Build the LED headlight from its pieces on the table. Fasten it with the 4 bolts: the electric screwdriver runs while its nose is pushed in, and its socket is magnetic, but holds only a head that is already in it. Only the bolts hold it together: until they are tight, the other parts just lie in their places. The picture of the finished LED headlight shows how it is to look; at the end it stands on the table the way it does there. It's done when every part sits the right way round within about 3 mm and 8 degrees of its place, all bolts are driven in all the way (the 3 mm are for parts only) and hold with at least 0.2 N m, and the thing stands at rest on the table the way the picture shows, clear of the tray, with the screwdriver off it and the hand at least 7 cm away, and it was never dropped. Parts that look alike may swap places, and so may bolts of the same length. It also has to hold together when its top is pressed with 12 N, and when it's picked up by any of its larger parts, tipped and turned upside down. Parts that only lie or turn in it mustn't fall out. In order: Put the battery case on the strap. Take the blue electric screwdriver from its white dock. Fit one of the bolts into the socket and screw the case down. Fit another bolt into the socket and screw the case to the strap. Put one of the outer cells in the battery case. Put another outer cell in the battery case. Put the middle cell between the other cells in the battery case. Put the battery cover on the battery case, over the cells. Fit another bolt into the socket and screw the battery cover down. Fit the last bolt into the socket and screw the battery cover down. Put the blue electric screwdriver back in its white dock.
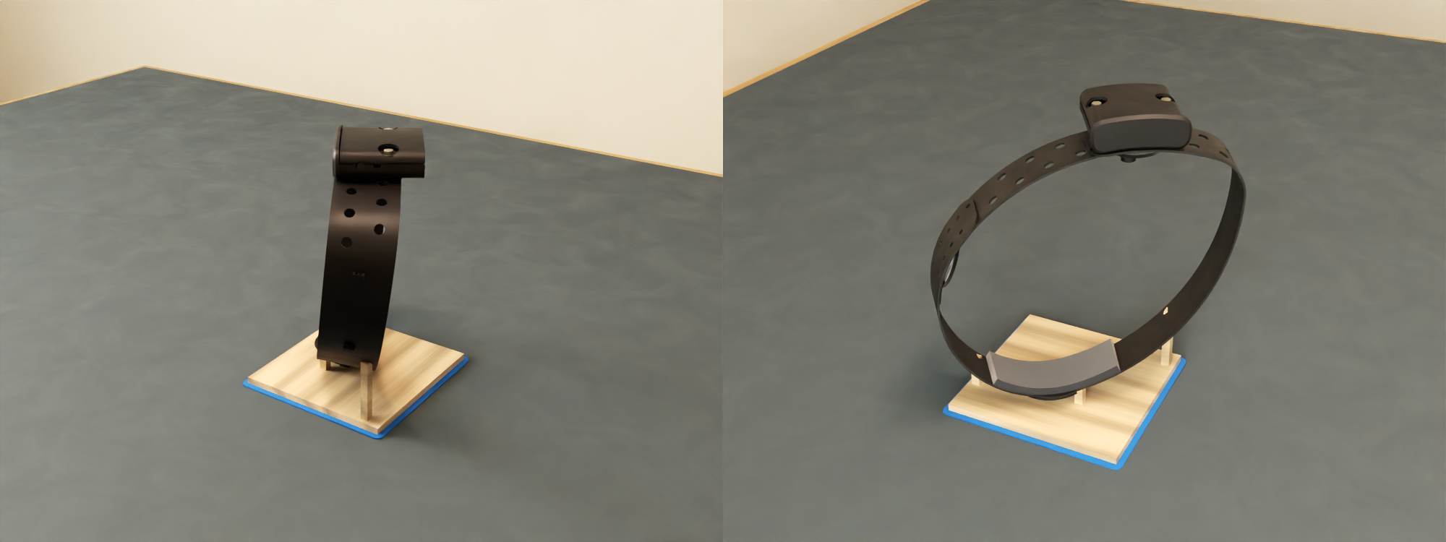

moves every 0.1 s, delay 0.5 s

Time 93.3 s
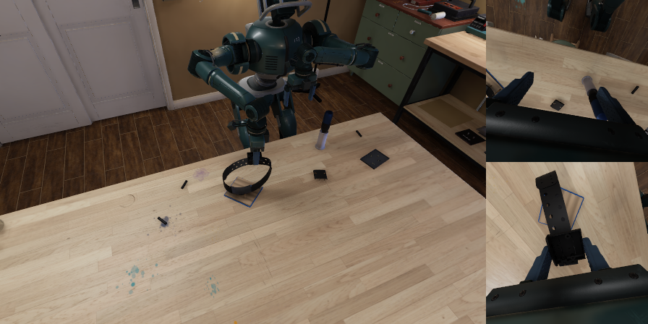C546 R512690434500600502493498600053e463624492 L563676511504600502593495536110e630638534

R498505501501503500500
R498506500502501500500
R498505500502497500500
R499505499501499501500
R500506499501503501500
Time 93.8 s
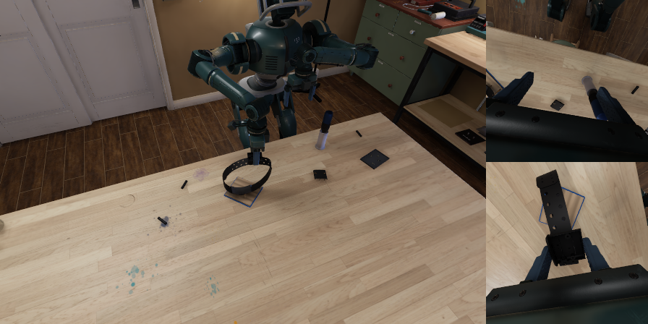C546 R512690434501600502492498600053e463624492 L563677510504600503593495536110e630638534

R500506500501501500500
R500506501501497500500
R499506501501499500500
R499505502501503500500
R498505502501501500500
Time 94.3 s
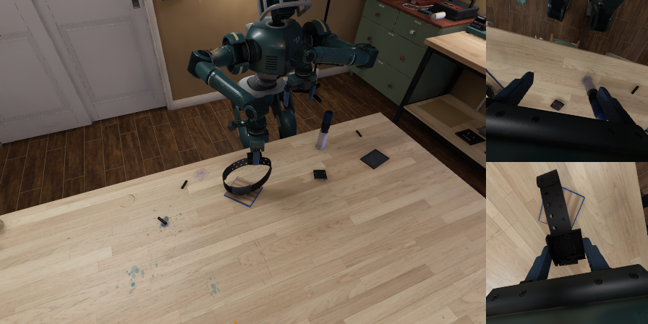C546 R512690434501600502493498600053e464625492 L563676511504600503593495536110e630638534

R498505501501497501500
R498505500502499501500
R499506500501503500500
R499506500501502500500
hold
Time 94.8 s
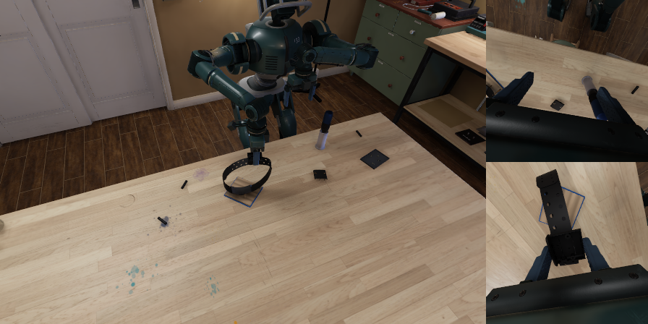C546 R512690434501600502495498600053e463625492 L563677510504600503593495536110e630638534

R499506501501499501500
hold
hold
R499506501502499500500
hold
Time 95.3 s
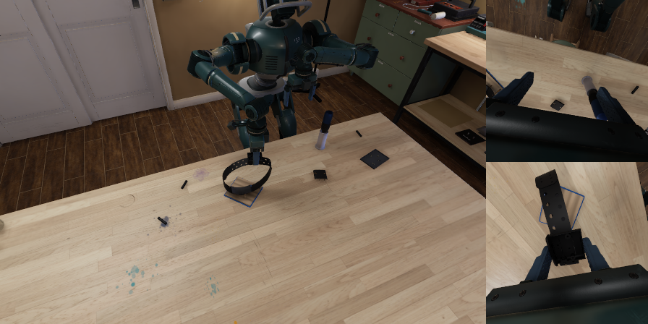C546 R512690434501600502495498600053e463625492 L563676511504600503593495536110e630638534

hold
hold
hold
hold
hold
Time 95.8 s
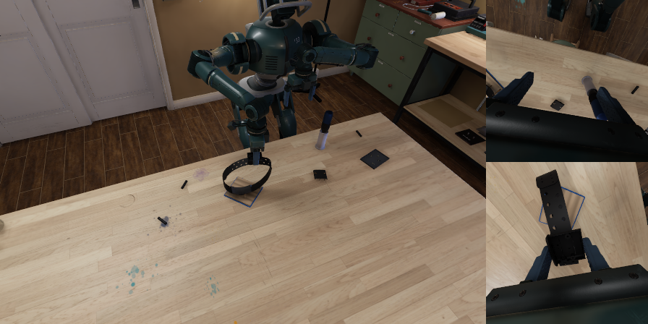C546 R512690434501600502493498600053e463625492 L563676511504600503593495536110e630638534

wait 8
R498506501
hold
R498505500501498500500
R498506500501499501500
R499506501501503501500
hold
R498506502502499500500
hold
R497506502501501500500
R497506501501502501500
R497506500502499501500
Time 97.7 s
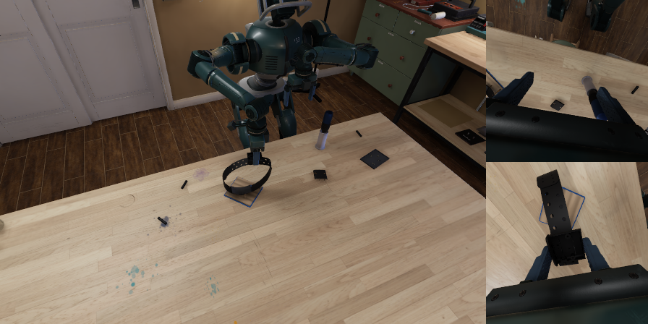C546 R512690434501600501495499600053e463625492 L563676511504600503593495536110e630638534

hold
R499506499501502501500
R499505500500502501500
R500505500500498501500
R499505501500498500500
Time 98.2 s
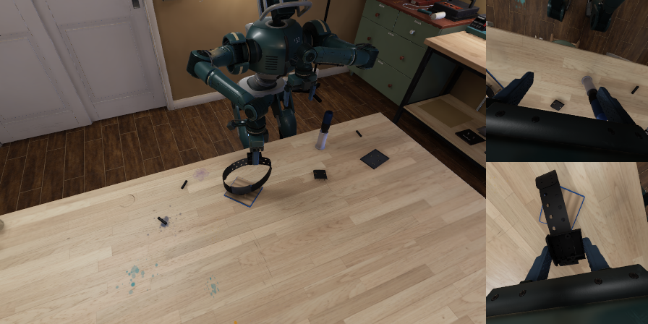C546 R512690434501600502494498600053e462625492 L563676511504600503593495536110e630638534

R499506501500502500500
hold
R498505501501499500500
hold
R498506500501502501500
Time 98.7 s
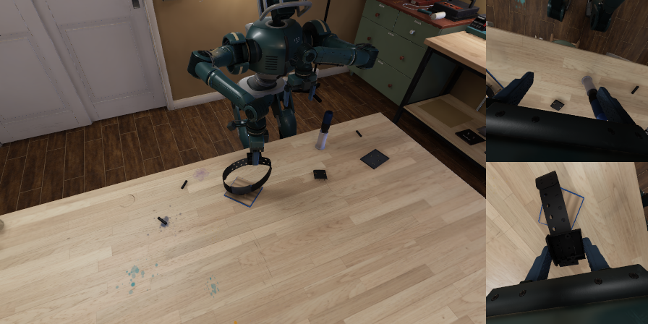C546 R511690434501600503493497600053e463625492 L563676510504600503593495536110e630638534

hold
R499505500500501501500
R499505501500499500500
hold
hold
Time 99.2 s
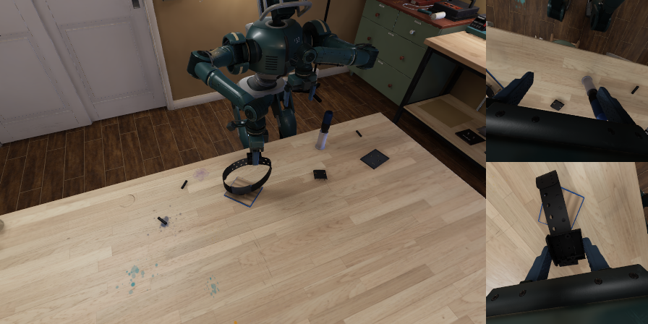C546 R511690434502600503493497600053e463625492 L563677510504600503593495536110e630638534

hold
hold
hold
hold
hold
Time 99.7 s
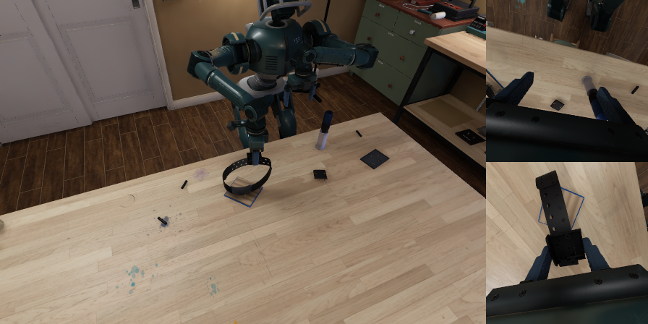C546 R511690434501600502493498600053e462625492 L563676510504600503593495536110e630638534

hold
hold
hold
hold
hold
R499505500501500501514
R499505500501500501513
R499504500500500500500
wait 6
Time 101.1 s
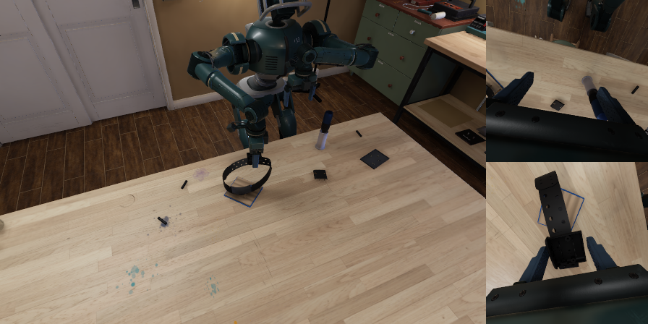C546 R511691434501600503493497600066e462626492 L563676510504600503593495536110e630638534

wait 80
R500494500 L511499503500499500500e511492507
R501486500500500500503 L526497507500497500500e524487516
R502477500500499500500 L540494510500495500500
R502474501500498500495 L548493511500495500500
R508479506500489500500 L551493511500495500500e539497533
R518490514500478500500 L550494512500495500500e537490538
R524497519500471501500 L549496512500494500500
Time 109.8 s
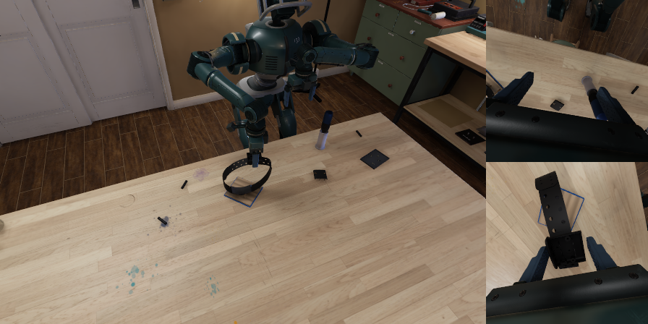C546 R511690434501600503493497600068e463624492 L566676511504600503593495537110e635635537

R526499521500469501500 L549497512501494500500
R526499521500468500500 L549499512501494499500e527504538
R526500520500469500500 L549499511500495499500
R526500520500469500500 L549500512500495500500
R527500521500469500500 L550501512501494500500
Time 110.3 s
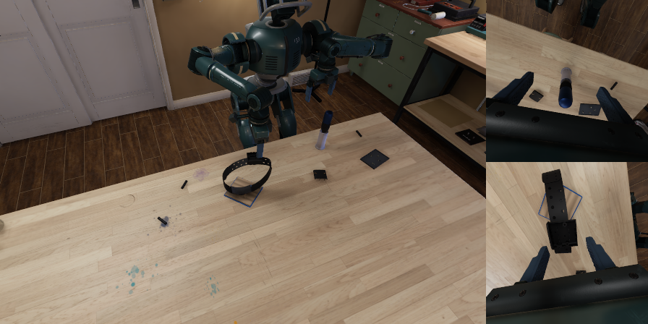C546 R517681438500600503472497596064e464621493 L591673517504600502589496546110e655633556

R527500521500469500500 L550503512501494499500
R527501521500469500500 L549506513500494499500
R526501521500469500500 L548508514500495500500
R527500521500468500500e516497498 L549508513500495500500
R527500521500468500500 L545507512500495499500e505504532
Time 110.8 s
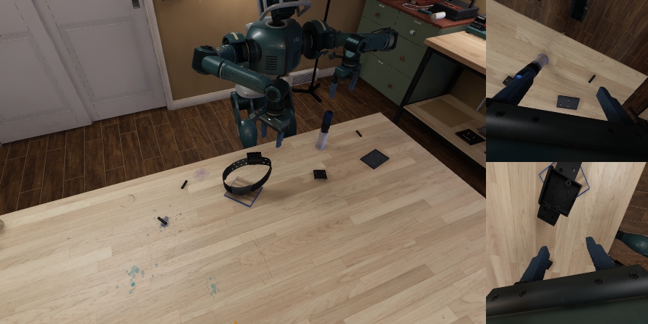C546 R532680449498600502424497565064e469620491 L617673524503600503584496555110e668637576

R527501520500469500500 L540506510500495499500
R526501520501469500500 L526504507
R526501520501469500500 L511503503
R526498520500469500500 L502500500
R526499519500469500500 L500499500500499500500
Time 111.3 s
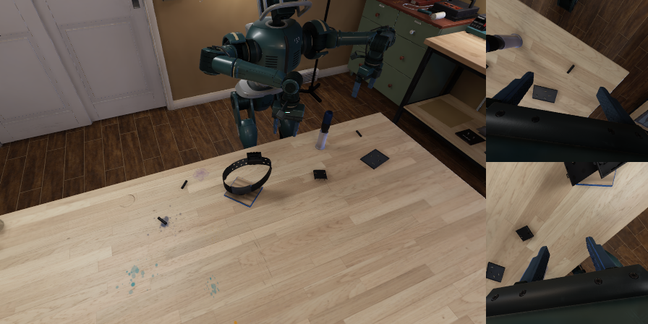C546 R547680461497600500401497512064e477619490 L642676531503600504578496563110e673642596

R526499519500469500500
R527499520500469500500
R526499521500469500500 L499500500
R525500520500469500500
R525500519500469499500
